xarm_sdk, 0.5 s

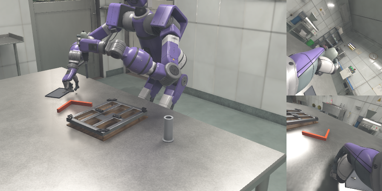R 461 -196 11, -6 27 -96, 97 22 0, 1, tips 17 35 106, 18 59 108, 6 43 74, -10 41 66. L 523 -1 353, -25 -97 5, -97 25 -3, 0, tips 35 -65 103, 20 -39 67, 6 -38 66, -9 -35 60. Base. Camera 1412 1287 636, -67 -65 -35, -69 72 -1
right.set_servo_cartesian([461.0, -195.6, 11.5, -180.0, -16.0, 102.9])
right.set_gripper_position(9)
right.move_thumb(17.3, 35.1, 106.2)
right.move_index(18.2, 59.0, 108.1)
right.move_middle(6.4, 43.2, 73.7)
right.move_ring(-9.7, 40.7, 65.7)
left.set_servo_cartesian([523.4, -1.1, 352.9, -34.1, -86.8, 109.9])
left.set_gripper_position(0)
left.move_thumb(35.1, -64.6, 102.5)
left.move_index(20.4, -38.6, 66.6)
left.move_middle(6.0, -37.9, 66.3)
left.move_ring(-9.4, -34.8, 60.5)
base.move(0.0, 0.0, 0.0)

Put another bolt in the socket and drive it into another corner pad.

right.set_servo_cartesian([460.4, -184.8, 2.4, -179.7, -16.4, 102.8])
right.set_gripper_position(11)
right.move_thumb(17.4, 35.1, 106.5)
right.move_index(18.2, 58.7, 107.8)
right.move_middle(6.3, 43.1, 73.8)
right.move_ring(-9.6, 40.7, 64.9)
left.set_servo_cartesian([523.1, -1.2, 353.4, -38.5, -87.1, 114.2])
left.move_thumb(34.6, -65.7, 101.9)
left.move_index(21.8, -46.5, 57.5)
left.move_middle(5.3, -47.0, 58.4)
left.move_ring(-10.9, -44.3, 53.4)
